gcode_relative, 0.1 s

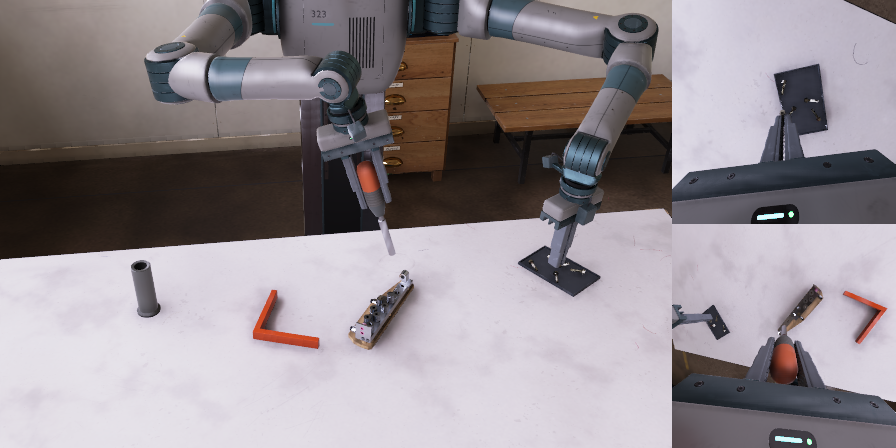R 632 50 260, -4 27 -96, 3 -96 -27, 35. L 576 439 66, -5 -4 -100, -58 82 0, 4. Base. Camera 1829 -33 1032, -82 1 -57, 1 100 -1

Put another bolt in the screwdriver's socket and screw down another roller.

T1 G91 G1 X0.0 Y0.0 Z0.0 A0.0 B0.0 C0.0 S25.3
T2 G91 G1 X5.2 Y-18.4 Z4.0 A-3.1 B3.4 C3.5 S0.0
